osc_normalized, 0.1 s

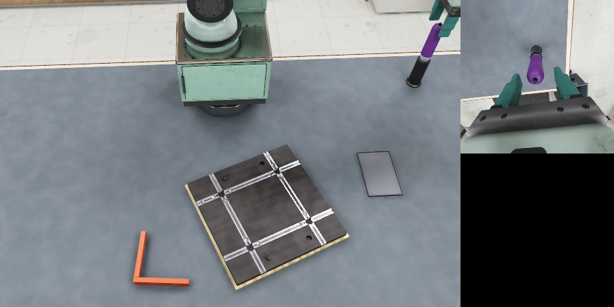R -26 622 231, 0 -1 -100, -100 -4 0, 64. Camera 1001 -31 1071, -58 3 -81, 5 100 0

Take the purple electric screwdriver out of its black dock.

[0.007, 0.001, -0.088, 0.000, 0.000, 0.000, -0.36]
